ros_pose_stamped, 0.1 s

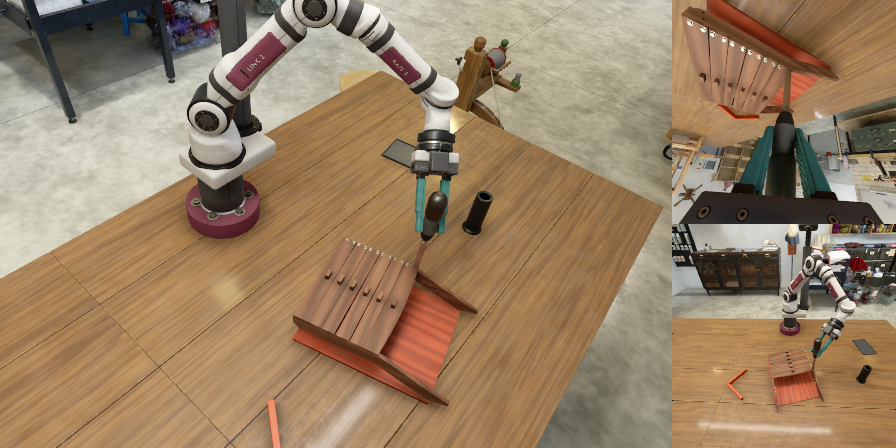R 457 127 203, 46 -55 -69, 77 64 -1, 29. Camera 682 -484 829, -41 56 -72, 75 65 8
pose: {position: {x: 0.4574, y: 0.1274, z: 0.2029}, orientation: {x: 0.388, y: 0.835, z: -0.167, w: 0.353}}
gripper: {position: 0.0290}

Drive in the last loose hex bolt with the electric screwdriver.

pose: {position: {x: 0.4574, y: 0.1273, z: 0.2001}, orientation: {x: 0.389, y: 0.835, z: -0.165, w: 0.351}}
gripper: {position: 0.0000}
